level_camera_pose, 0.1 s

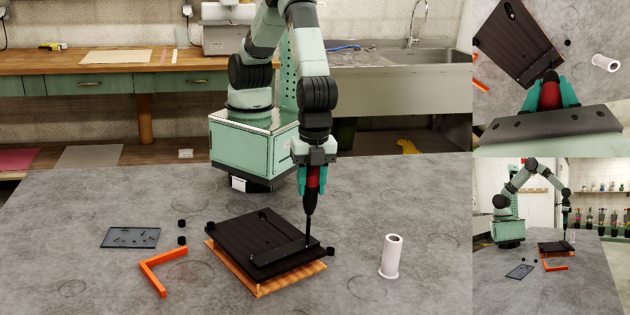R 172 488 932, 1 100 1, 100 -1 6, 34. Camera 712, 0 40 92, 100 0 0
R543622483501600501600499506034

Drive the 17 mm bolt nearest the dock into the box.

R543623483501600501600499506024
